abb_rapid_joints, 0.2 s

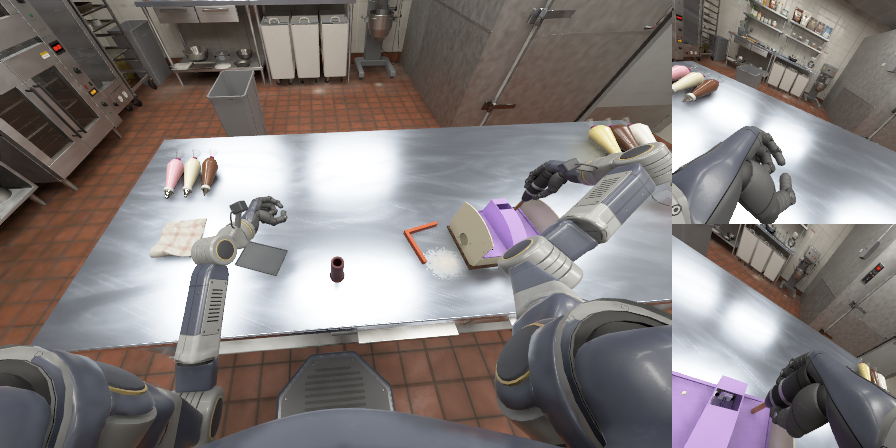R joints 47 63 15 44 17 -78 -45, 541 -636 194, 8 2 -100, 98 -18 7, 27, tips 15 26 124, 24 68 125, 5 68 124, -10 43 56, -22 42 51. L joints 65 10 -66 104 35 -46 44, 543 113 167, 36 -79 -49, -91 -42 0, 4, tips 17 -33 107, 18 -60 108, 6 -43 74, -10 -41 66, -22 -39 59. Torso joints 583. Base. Camera 105 -5 675, 59 -4 -80, -7 -100 0
T_ROB_R: MoveAbsJ [46.8,63.1,14.5,44.2,17.4,-78.3,-45.2], vmax, fine, tool0;
T_ROB_R: g_MoveTo 27.2;
T_ROB_R: Set_thumb [15.1,25.9,124.0];
T_ROB_R: Set_index [23.7,68.2,125.0];
T_ROB_R: Set_middle [5.2,68.0,124.4];
T_ROB_R: Set_ring [-10.3,43.3,56.0];
T_ROB_R: Set_little [-21.8,41.9,50.6];
T_ROB_L: MoveAbsJ [64.6,9.6,-65.9,104.1,35.5,-45.8,43.7], vmax, fine, tool0;
T_ROB_L: g_MoveTo 3.6;
T_ROB_L: Set_thumb [17.1,-33.4,106.6];
T_ROB_L: Set_index [18.3,-60.4,107.8];
T_ROB_L: Set_middle [5.8,-43.5,73.9];
T_ROB_L: Set_ring [-10.1,-40.5,66.0];
T_ROB_L: Set_little [-21.6,-39.1,59.4];
Set_torso [583.0];
Set_base [0.0,0.0,0.0];

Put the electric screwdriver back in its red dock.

T_ROB_R: MoveAbsJ [46.8,62.5,14.6,43.4,17.4,-77.7,-45.5], vmax, fine, tool0;
T_ROB_R: g_MoveTo 12.0;
T_ROB_R: Set_thumb [20.3,58.0,112.1];
T_ROB_R: Set_index [21.1,52.1,119.8];
T_ROB_R: Set_middle [5.3,53.7,118.5];
T_ROB_R: Set_ring [-10.4,43.4,55.8];
T_ROB_R: Set_little [-21.1,41.1,51.2];
T_ROB_L: MoveAbsJ [64.3,9.9,-65.9,104.1,35.2,-45.8,44.2], vmax, fine, tool0;
T_ROB_L: g_MoveTo 3.3;
T_ROB_L: Set_index [18.1,-60.5,107.8];
T_ROB_L: Set_middle [5.7,-43.6,74.2];
T_ROB_L: Set_ring [-10.2,-40.3,65.3];
T_ROB_L: Set_little [-21.5,-39.3,59.1];
Set_base [0.0,-0.2,0.0];
